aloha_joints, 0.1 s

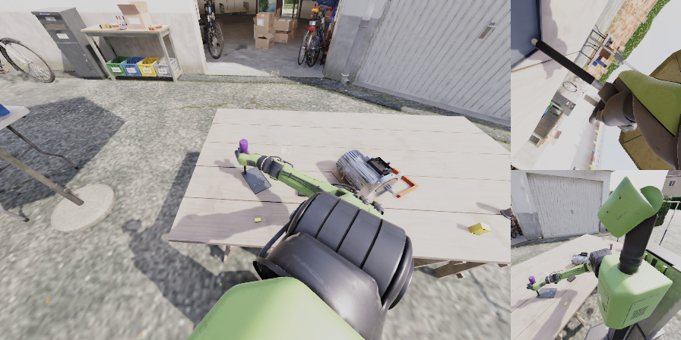R joints -9 46 86 9 -46, 550 -466 130, 84 -54 -6, 54 84 -7, 0, tips 10 58 120, 18 46 119, 5 46 75, -9 35 64. Torso joints 700. Base. Head -48 50. Camera 102 -58 691, 43 -48 -77, -74 -67 0
[-0.161, 0.796, 1.505, 0.156, -0.806, 0.00, 0.010, 0.058, 0.120, 0.018, 0.046, 0.119, 0.005, 0.046, 0.075, -0.009, 0.035, 0.064, 0.700, 0.000, 0.000, 0.000, -0.838, 0.871]

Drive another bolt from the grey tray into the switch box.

[-0.165, 0.798, 1.508, 0.155, -0.800, 0.00, 0.023, 0.085, 0.103, 0.021, 0.035, 0.113, 0.006, 0.045, 0.072, -0.009, 0.037, 0.061, 0.700, 0.000, 0.000, 0.000, -0.836, 0.872]
